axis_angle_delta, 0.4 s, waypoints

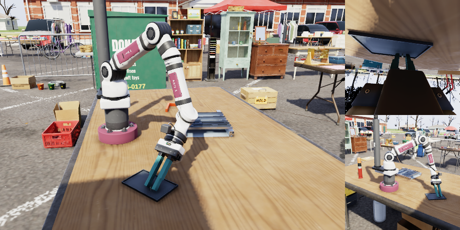R 105 -426 19, -54 -49 -68, 69 -72 -2, 17. Camera 49 -1078 455, 17 93 -32, 98 -18 0

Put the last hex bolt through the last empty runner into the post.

position: -0.3 -0.2 0.2; rotation: 0.69 -0.72 0.02 26.9
